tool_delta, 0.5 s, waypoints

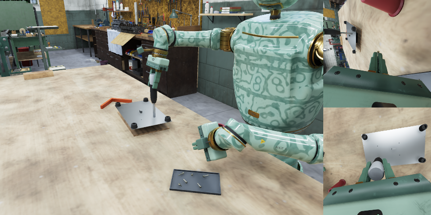R -44 295 1004, -24 96 -13, -48 0 88, 31. L 111 430 716, -38 58 72, 21 81 -54, 2. Base. Camera 1251, -1 37 93, 100 2 0

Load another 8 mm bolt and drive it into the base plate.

R499500504500499500469 L509473525528512389501 B500500500
